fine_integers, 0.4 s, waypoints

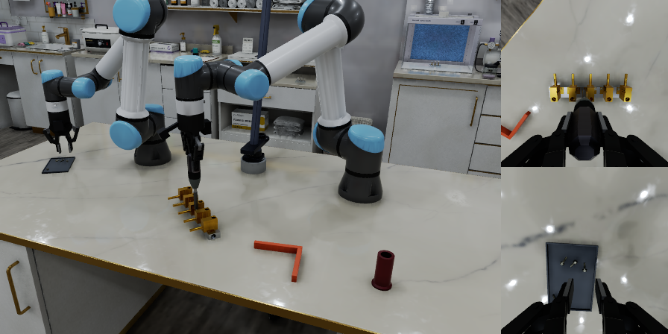R 224 -717 71, 1 1 -100, -58 82 0, 32. L 440 -20 197, 0 0 -100, -67 -74 0, 34. Camera 1453 545 674, -86 -33 -39, -36 93 1
22419,-71678,7100,-9453,29849,102,3210,43988,-2046,19671,-29278,11356,88,3378

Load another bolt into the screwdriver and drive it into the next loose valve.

22313,-71693,6127,-9475,29903,8,3209,43954,-1962,19606,-29280,11352,93,0
